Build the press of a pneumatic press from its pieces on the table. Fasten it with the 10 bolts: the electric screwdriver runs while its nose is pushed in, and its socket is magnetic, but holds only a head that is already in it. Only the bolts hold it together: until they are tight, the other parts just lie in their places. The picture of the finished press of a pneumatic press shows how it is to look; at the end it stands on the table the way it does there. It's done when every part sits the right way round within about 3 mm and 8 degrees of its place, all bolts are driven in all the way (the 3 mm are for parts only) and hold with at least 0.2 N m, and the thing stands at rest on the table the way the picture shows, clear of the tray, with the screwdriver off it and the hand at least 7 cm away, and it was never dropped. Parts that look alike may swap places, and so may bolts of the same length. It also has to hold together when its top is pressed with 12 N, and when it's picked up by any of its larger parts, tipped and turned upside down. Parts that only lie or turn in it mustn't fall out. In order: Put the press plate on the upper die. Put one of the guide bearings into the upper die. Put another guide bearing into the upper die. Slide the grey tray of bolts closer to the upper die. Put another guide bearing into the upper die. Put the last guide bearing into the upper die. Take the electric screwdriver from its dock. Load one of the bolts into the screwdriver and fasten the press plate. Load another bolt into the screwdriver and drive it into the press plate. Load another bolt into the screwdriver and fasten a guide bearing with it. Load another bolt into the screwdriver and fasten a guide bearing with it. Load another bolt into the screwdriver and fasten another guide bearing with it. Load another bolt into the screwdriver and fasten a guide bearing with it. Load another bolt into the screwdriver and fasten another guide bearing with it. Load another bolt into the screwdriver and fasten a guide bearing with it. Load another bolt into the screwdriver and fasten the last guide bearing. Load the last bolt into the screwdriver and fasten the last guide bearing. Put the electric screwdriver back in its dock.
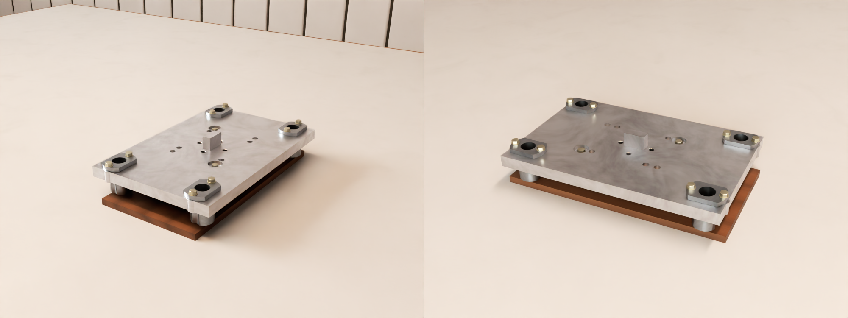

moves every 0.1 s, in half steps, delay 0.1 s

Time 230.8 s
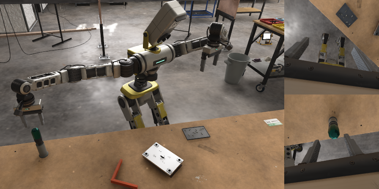C535 R374678441500600499404500473061e409641502 L596634518501600499425500434110e624612576

hold
R497500500
hold
hold
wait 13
R502506499
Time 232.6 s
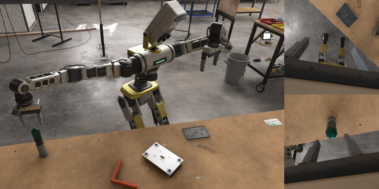C535 R373678441500600499403500474061e410640501 L595634518501600499425500434110e624612576

R502524496500494500500
R500542494500490500500
R499550496500492500500
R499552496500496500500
R500554497
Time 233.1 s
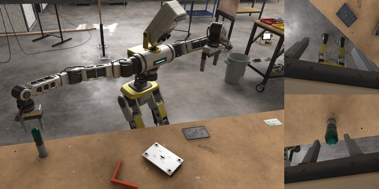C535 R373689440500600499405500469061e410644501 L595634518501600499425500434110e624612576

R502552499500498500500
R500550500
R500544500
R500536500
R500526500
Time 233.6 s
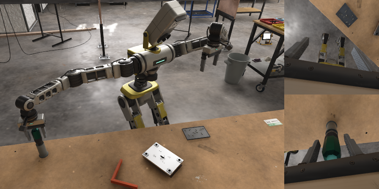C535 R373700439500600500405500468061e410647502 L595634518501600499425500434110e624612576

R500520500
R500514500
R498506501
hold
hold
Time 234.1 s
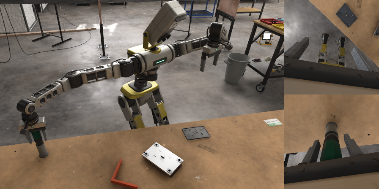C535 R373704439500600499405500468061e410649502 L595634518501600499425500434110e624612576

R500500500500500500460
R500500500500500500460
R500500500500500500460
R500500500500500500490
R500500500500500500490
R500500500500500500490
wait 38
R500498500
R500486500
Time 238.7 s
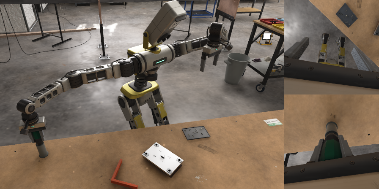C535 R373704439500600499405500468035e410649502 L595634518501600499425500434110e624612576

R500470500
R502448499
R502432499
R500422500
R498418501
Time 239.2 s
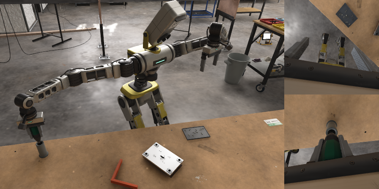C535 R373692439500600499405500468035e410644501 L595634518501600499425500434110e624612576

R501426502
R501438502
R498454501
R500466500
R502476499
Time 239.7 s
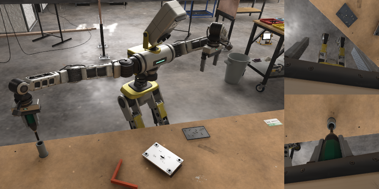C535 R373676440500600499405500468035e411638499 L595634518501600499425500434110e624612576

R502482499
R500490500
hold
hold
hold
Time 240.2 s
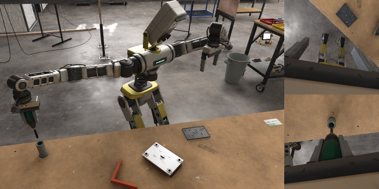C535 R373673439500600500405500468035e411638498 L595634518501600499425500434110e624612576

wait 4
L496502498500500503500
L489504496497502508500
L481508493495504515500
L474510491494504521500
L466510487492504525500
L456506485490504532500e510522505
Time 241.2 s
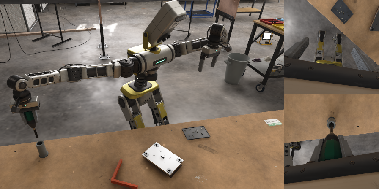C535 R373673439500600500405500468035e411638498 L591636517488599496424488436110e626616576

L449502486488504539500
L443498486488504544500e514530507
L436490486488504550500
L429480487489504554500e511528507
L424468491491502557500e511524509
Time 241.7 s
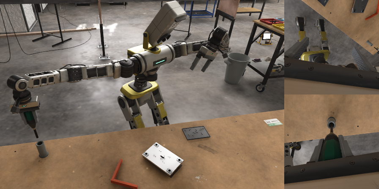C535 R373673439500600500405500468035e412638498 L575635513451586487434453442110e629623577

L423456493494500561500e509522508
L424444494496498566500e509522508
L430434494502496570500e506520508
L437424491506492571500e506516508
L450420485510488570500e505514506
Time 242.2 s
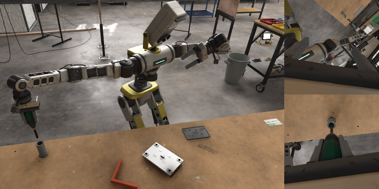C535 R373673439500600499405500468035e412638498 L555621511411544484473423442110e631628579

L466420476517482569500e505510506
L483426462523478570500e505510506
L501436449530472569500e504508505
L519452436537468565500e502510506
L534472426545464562500e502508506
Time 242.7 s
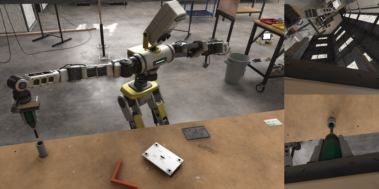C535 R373673439500600499405500468035e412638498 L549601501407488466533439428110e632630581

L548500417551460556500e502508506
L558530414558458553500e502508506
L562564413567458548500
L565594419573458540500
L564620427578458536500e500502497
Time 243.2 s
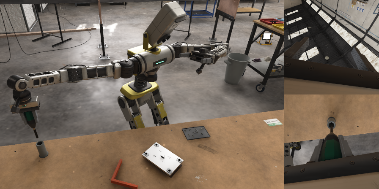C535 R373673439500600499405500468035e412638497 L563609478437480425575506435110e632632582

L561636442581458530500e499502490
L553650457583460524500e496502483
L548648473581462521500e492500475
L544642486579464519500e487498469
L538628499577466516500
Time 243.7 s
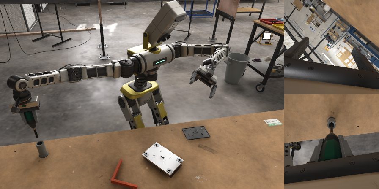C535 R373673439500600499405500468035e412638498 L577642466466526410583554484110e631633578

L532616510573466511500e482494460
L526598518569468510500
L519586526565468508500
L516570531561470506500
L509556535555474503500
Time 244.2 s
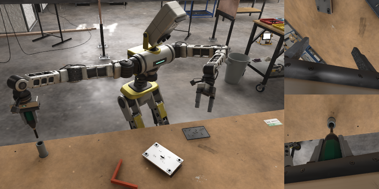C535 R373673439500600500405500468035e412638498 L585674470486579441570550551110e625630565

L504544539551476504500e476500463
L501534538547478502500
L498526538543480500500
L494518536537484500500
L493510532533486501500
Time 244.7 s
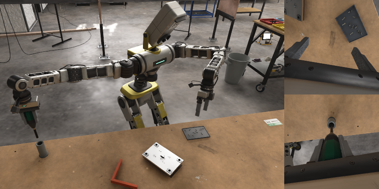C535 R373673439500600499405500468035e412638498 L585683479492597475556525579110e620630558

L496506529528488499500
L495504525524492498500
L494502521520494499500
L495500515514494501500
L498500510508496501500
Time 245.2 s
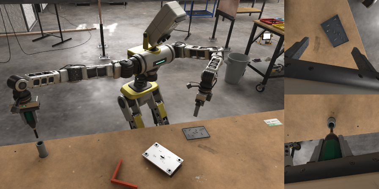C535 R373673439500600500405500468035e412638498 L584685487494600501547502588110e615629553

L500500506
hold
hold
hold
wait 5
L500506500500500500484
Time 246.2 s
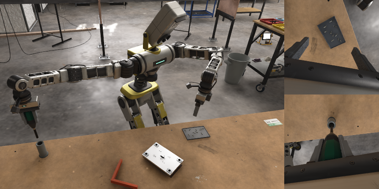C535 R373673439500600500405500468035e412638498 L583685488494600503546500589110e615629553

L500526500
L500550500502500499467
L503578500
L503594500500500500465
L501600502
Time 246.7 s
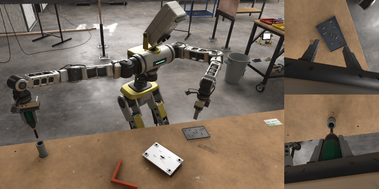C535 R373673439500600500405500468035e412638498 L584700488494600504546499589031e615638551

L500592500500500500483
L500574500e495534494
L500556500499500498496
L500540500
L500530500
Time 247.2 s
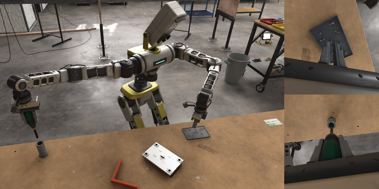C535 R373673439500600500405500468035e412638498 L584718488494600504546499589010e614646550

L501520502
L501514502
hold
L500502500
hold
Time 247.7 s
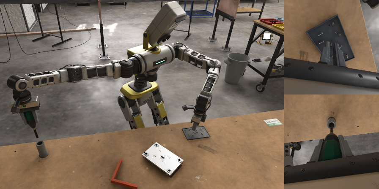C535 R373673439500600500405500468035e412638498 L584722488495600503546500589010e614649550

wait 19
L500502500
L497514500
L496528501500498500500
L496532501
L498526501
L500520500
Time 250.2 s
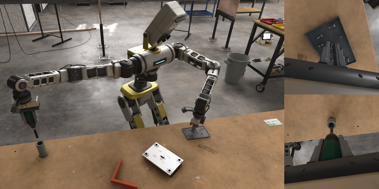C535 R373673439500600500405500468035e412638498 L583727488495600503546499589010e613652549

L500514500
hold
L500502500
L500500500500500500497
L500500500501500502504
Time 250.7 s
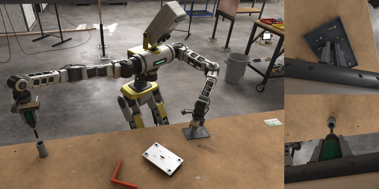C535 R373673439500600500405500468035e412638498 L583730488495600503546500589010e613654549

hold
L500500500500500500500
hold
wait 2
L503500500
L504500499
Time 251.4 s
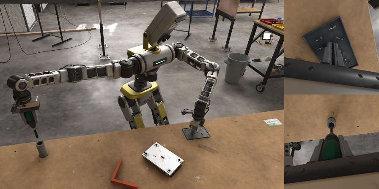C535 R373673439500600500405500468035e412638498 L583730488494600504546499589004e613654549

L507500496
L506500498
L504502499
L503504500
L500504500
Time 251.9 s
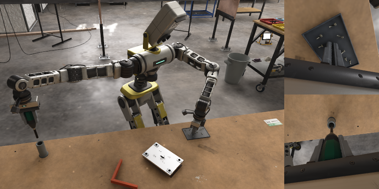C535 R373673439500600500405500468035e412638498 L584730487494600504546499589004e613654549

L500504500500500500495
hold
hold
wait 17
L501500502
L498486501497502500500e504484502
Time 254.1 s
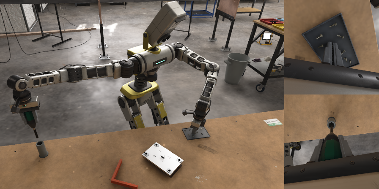C535 R373673439500600499405500468035e412638498 L584730487494600504546499589002e612654549

L494472500494504500500
L489468496486510499500
L482476492476518497500
L471480485459528495500
L461484478447536493500
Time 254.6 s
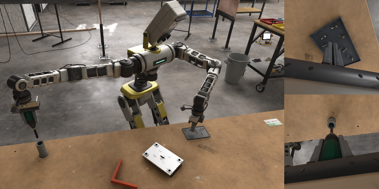C535 R373673439500600500405500468035e411638498 L580724485496599485557514581002e617649553

L455484478444540490500
L453484479443540486500
L452482481443536483500
L452482481443534480500
L453478479441532474500
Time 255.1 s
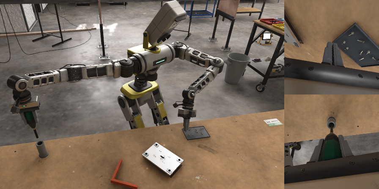C535 R373673439500600500405500468035e411638498 L569720480495582443581536545002e621650558

L455476481440530470500
L455474481440526467500
L456474482442522466500
L459476485445516466500
L464476489451512468500
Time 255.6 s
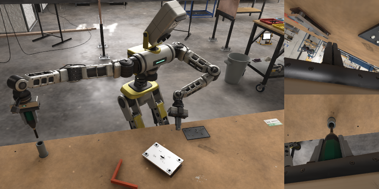C535 R373673439500600500405500468035e411638498 L556713476495543410597523506002e619664559

L469480492461508473500
L476486494469506479500e481520487
L483490496477506485500
L489492496484504490500
L492494499489502493500
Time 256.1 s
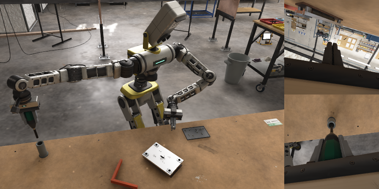C535 R373673439500600500405500468035e412638498 L549709474494514401600503495002e612673556

L494496500492502494500
hold
hold
hold
hold
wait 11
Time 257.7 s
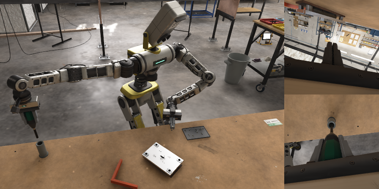C535 R373673439500600500405500468035e412638498 L549709474494511401600500494002e612673556

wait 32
R506496500
R522496505500498500500
R544494512500494500500e481506542
R572496517500488500500e477496562
R592496521500484500500e481480567
R602498524502484499500e487464561
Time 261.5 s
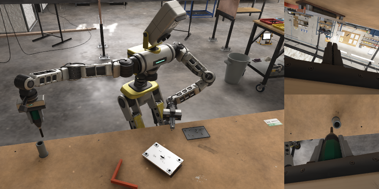C535 R385673442499600499407499462035e407637510 L548709474494511401600500494002e612673556

R605494524502484499500e495454552
R607494524500484497500e498458541
R607496524500484497500
R608496521500484497500
R608496521500482497500
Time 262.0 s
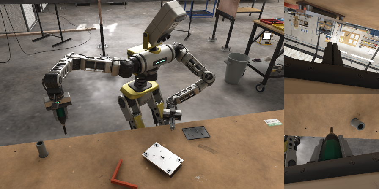C535 R413673448500600500414500449035e406630519 L549709474494511401600500494002e612673556

R606494522500482500500
R606494522500484500500
R606496522500484497500
R605498521500484497500
R606496522500482500500
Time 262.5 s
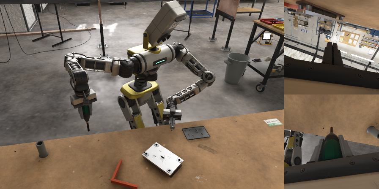C535 R441672454500600500423500437035e407630516 L549709474494511401600500494002e612673556

R606494522500482500500e511510448
R606496522500484497500
R605496521500484497500
R606496522500484500500
R605496524500484500500
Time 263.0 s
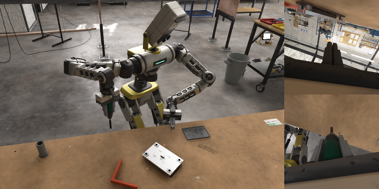C535 R466672459501600500432500426035e410632503 L549709474494511401600500494002e612674556

R605496524502484499500
R603494522500482497500
R603496522499482498500e588550393
R603496522500484500500e603546402
R605498524500484500500e613536414
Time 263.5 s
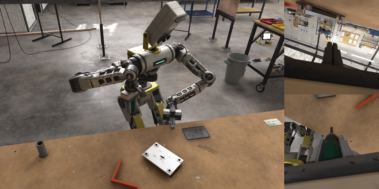C535 R497671466501600500446500416035e433644471 L549709474494511401600500494002e611673556

R605498524502484499500e615518431
R606496522500484500500e609496446
R605494521499484498500e604476458 Le504506499
R605498524500482497500e596462471
R602498524502482499500e592456482 Le506510498
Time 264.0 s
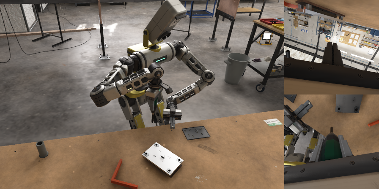C535 R522671472500600500457500410035e457644458 L549708474494511401600500494002e611672557

R600496522500484497500e587446491
R588500520499486498500e580460498
R564504514499490498500
R539514509502494499500
R520520504
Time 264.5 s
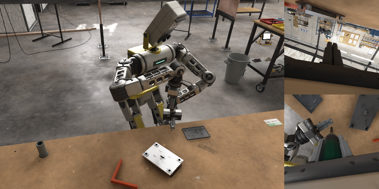C535 R546671477500600499470499405035e479634455 L549708474494511401600500494002e612674556

R510518499
R504516499
R500512500
R500506500
hold
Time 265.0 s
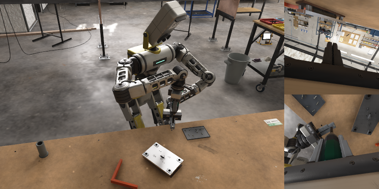C535 R549677477501600500471501404035e482637455 L549709474494511401600500494002e612674556

R500498500
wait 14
R500500500
R500504500
R500508500
R499510498
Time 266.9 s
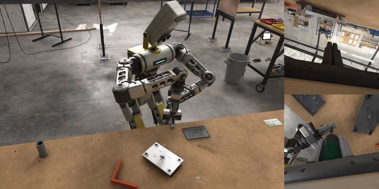C535 R549678477501600500471501404035e482638455 L549709474494511401600500494002e612674556

R499510498
R499508498
R500508500
R500508500
R500506500
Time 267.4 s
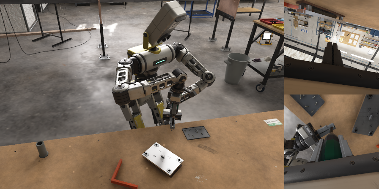C535 R549680477501600500471501404035e481639455 L549709474494511401600500494002e612674557

hold
hold
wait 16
R500500500
R500488500
R500478497
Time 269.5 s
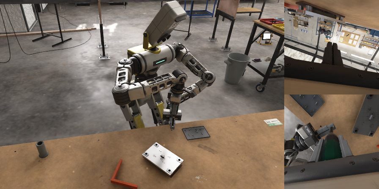C535 R549680477501600501471501404035e481639455 L549709474494511401600500494002e612674556

R501480492
R501488486
R501498486
R499502490
hold
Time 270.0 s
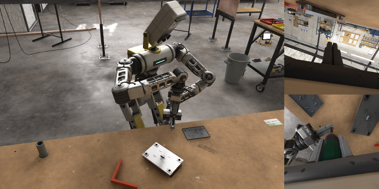C535 R549678474501600500471501404035e480638455 L549709474494511401600500494002e612674556

R500500500
hold
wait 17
R500500500
R500504500
R498506501
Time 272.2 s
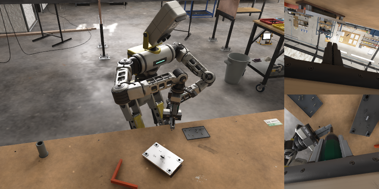C535 R549679474501600500471501404035e480639455 L549709474494511401600500494002e612674556

R498504501
R500506500
R500510500
R500512500
R498512501
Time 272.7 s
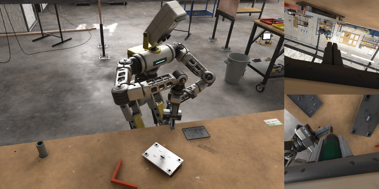C535 R549681474501600501471501404035e480640455 L549709474494512401600500494002e612674557

hold
hold
R500506500500498500500
hold
R500502500 L498494501
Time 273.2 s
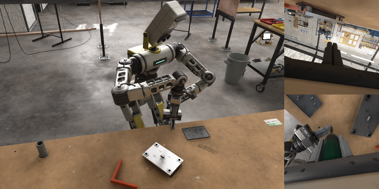C535 R549681474501600500472501404035e480640455 L549709474494512401600500494001e612674556

R498498501e498492501
R500496500
R500496500
hold
hold
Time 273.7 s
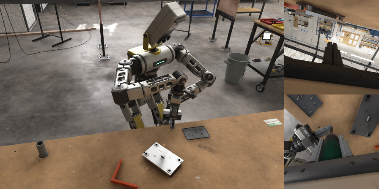C535 R549680474501600500472500404035e480639455 L549709474494511401600500494001e612674556

hold
hold
hold
hold
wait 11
L500500500500500500514
